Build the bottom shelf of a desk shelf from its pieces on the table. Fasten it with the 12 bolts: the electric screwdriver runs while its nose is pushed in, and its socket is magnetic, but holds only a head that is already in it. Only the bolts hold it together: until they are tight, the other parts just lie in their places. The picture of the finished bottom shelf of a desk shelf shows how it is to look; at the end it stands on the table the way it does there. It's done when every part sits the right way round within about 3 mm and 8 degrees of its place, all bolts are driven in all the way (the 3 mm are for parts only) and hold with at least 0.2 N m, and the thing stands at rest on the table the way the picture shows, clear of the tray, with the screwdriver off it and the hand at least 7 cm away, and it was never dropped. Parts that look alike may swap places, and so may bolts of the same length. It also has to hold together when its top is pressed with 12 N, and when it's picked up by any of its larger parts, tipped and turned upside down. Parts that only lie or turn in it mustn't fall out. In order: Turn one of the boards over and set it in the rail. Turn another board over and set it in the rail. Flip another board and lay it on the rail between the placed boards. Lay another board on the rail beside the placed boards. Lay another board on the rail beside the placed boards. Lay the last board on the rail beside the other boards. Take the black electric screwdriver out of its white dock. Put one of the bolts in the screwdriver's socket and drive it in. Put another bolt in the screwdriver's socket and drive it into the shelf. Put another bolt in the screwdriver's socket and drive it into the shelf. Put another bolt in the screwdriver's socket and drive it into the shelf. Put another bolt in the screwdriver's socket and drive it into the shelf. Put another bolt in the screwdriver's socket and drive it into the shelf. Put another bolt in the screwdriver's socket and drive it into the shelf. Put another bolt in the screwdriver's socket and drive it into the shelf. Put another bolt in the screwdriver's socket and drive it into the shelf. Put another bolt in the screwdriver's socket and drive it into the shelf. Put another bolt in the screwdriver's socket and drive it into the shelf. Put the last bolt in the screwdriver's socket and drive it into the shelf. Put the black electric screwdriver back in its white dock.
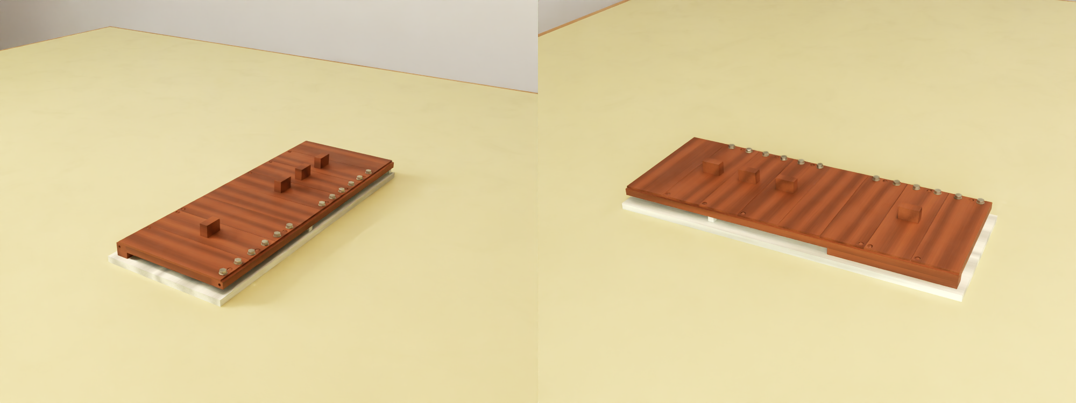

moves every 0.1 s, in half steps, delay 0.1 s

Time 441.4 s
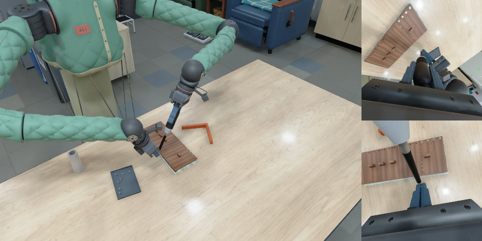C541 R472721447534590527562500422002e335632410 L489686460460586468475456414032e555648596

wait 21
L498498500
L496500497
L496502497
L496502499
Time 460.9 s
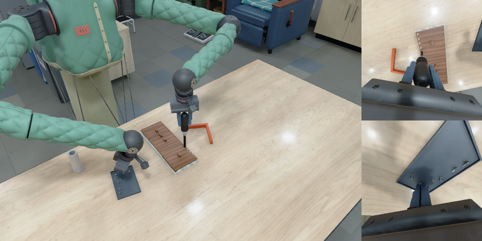C541 R432736435464593508477500403002e344623409 L501697468499600500401499485032e555638583

hold
hold
L500504502
hold
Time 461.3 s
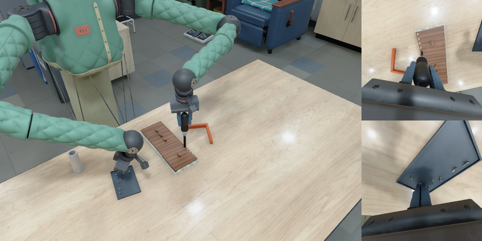C541 R432736435464593508477500403002e344623409 L501697468499600500401499485032e555638583

hold
L498504502
L497506504
hold
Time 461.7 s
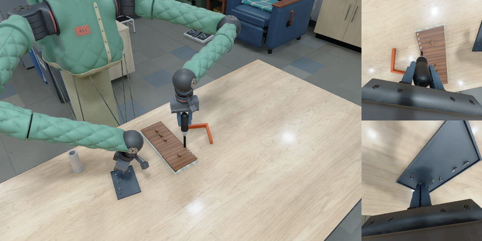C541 R432736435464593508477500403002e344623409 L501697468499600500401499485032e555638583

L500504502
L500504502
hold
hold
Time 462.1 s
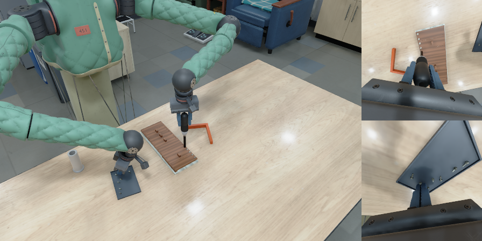C541 R432736435464593508477500403002e344623409 L501698468499600500401499484032e555638583

hold
hold
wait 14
R500486502 L500500502
R503468505 L500494502
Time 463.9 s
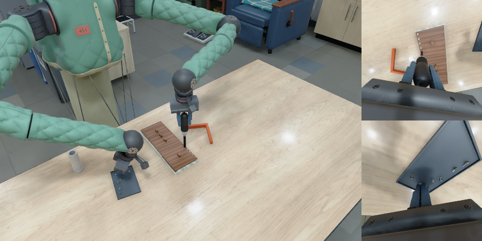C541 R432736435464593508477500403002e344623409 L501698468499600500401499485032e555638583

R521458511502494488500 L505492495506500503500
R541458521506484473500 L513496484513500508500
R555466525510476459500 L520500473520500513500
R563472526510472451500 L523502467522500514500
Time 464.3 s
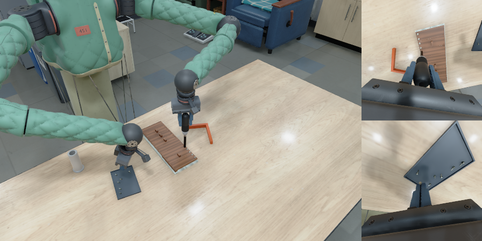C541 R437729437472596508483503402002e341620409 L503697466495600505401496485032e554638580

R566480528508470447500 L524504465522500514500
R570486531504470446500 L523506467522500514500
R570486531502470448500e484530502 L523508471522500516500
R568486531500472449500 L518508474520500515500
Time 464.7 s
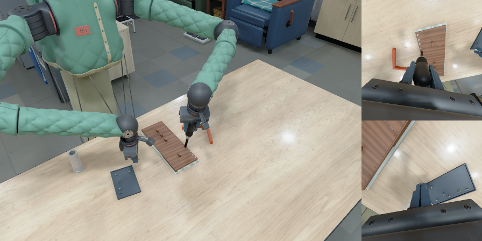C541 R452724443506599511508511401002e334623409 L508698459483595525402487483032e550639568

R561486528497476455500 L516508478516500513500e473498441
R553488524496480461500 L515508480516500513500e473480441
R541490521496486473500 L510500485509500507500e479476454
R534492517498492486500 L505488495504500503500e486476470
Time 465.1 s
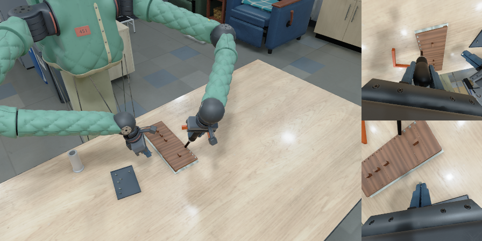C541 R465722448535593514528503404002e331628409 L511701454472587540404478480032e545638558

R522494514 L502478500e493476479
L504476501e493478481
L502478498
hold
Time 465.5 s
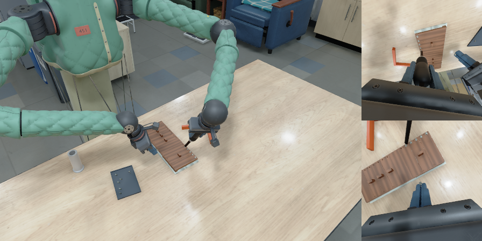C541 R470721450541590514532501405002e333629409 L512699452471586541405478480032e545631555

hold
hold
hold
hold
hold
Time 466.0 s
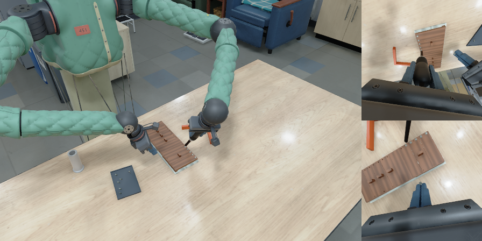C541 R470721450541590514532501405002e333629409 L512697452471586541405478480032e544630555

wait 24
L499494504
L497480504498494500500
L495460503496484497500
L487450506493466495500
L476450511489450494500
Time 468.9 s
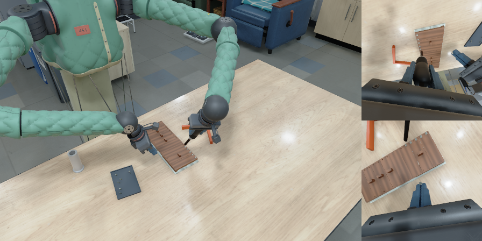C541 R470721450541590514532501405002e333629409 L512694452470587538406478475032e546629557

L469456516489440494500e526492553
L465462517490438498500
L463468515491438503500
L459472514491436507500
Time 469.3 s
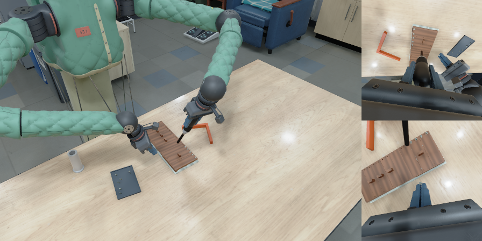C541 R470721450541590514532501405002e332630409 L506685455462591517422479441032e552626570

L457484514492436511500
L457490514494438513500
L458502508496454514500
L460512500498470510500
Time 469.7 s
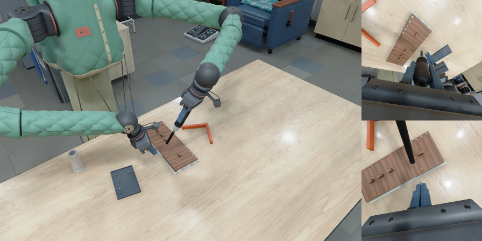C541 R470721450541590514532501405002e332630409 L497681457454589492459471414032e557627584

L468518495499484506500
L479518495
L488510498
hold
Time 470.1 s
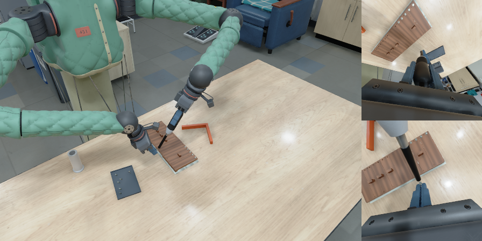C541 R470721450541590514532501405002e333630409 L491685457452586484474468409032e557631586

hold
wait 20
L498496502
L498498502
L496502501
